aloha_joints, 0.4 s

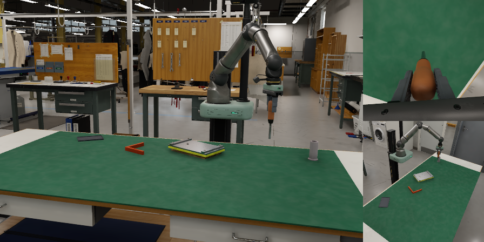R joints -50 40 -25 86 18 59 -99, 526 325 253, 0 0 -100, -87 -49 0, 35. Torso joints 574. Base. Camera 2298 295 532, -95 -23 -20, -23 97 1
[-0.876, 0.697, -0.433, 1.494, 0.322, 1.021, -1.724, 0.31, 0.574, 0.000, 0.000, 0.000]

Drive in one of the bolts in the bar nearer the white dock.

[-0.780, 0.644, -0.439, 1.679, 0.333, 0.895, -1.880, 0.00, 0.575, 0.000, 0.000, 0.000]
